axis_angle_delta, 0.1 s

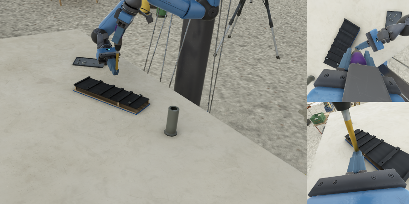R 413 64 73, 16 91 -39, 98 -17 0, 1. L 417 72 225, 24 -25 -94, -74 -67 -1, 38. Base. Camera 1222 1280 735, -57 -67 -48, -79 61 9

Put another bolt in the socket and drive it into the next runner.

right position: 0.0 0.0 0.0; rotation: 0.43 0.10 -0.90 0.1; gripper: 0.0
left position: -0.1 0.0 0.0; rotation: 0.00 0.00 1.00 3.0; gripper: 2.8
base: 0.0 0.0 0.0
